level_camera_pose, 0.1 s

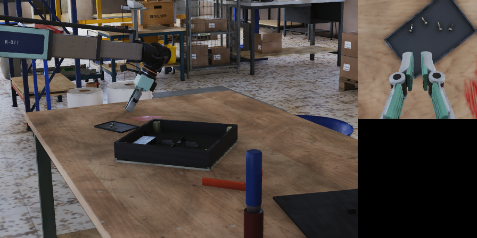R -195 501 2165, -50 86 -12, -24 -1 97, 10. Base. Camera 583, -1 25 97, 100 2 0
R451625791450586488476499597010 B500500500

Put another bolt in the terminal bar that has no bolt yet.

R444627797435576494490499600010
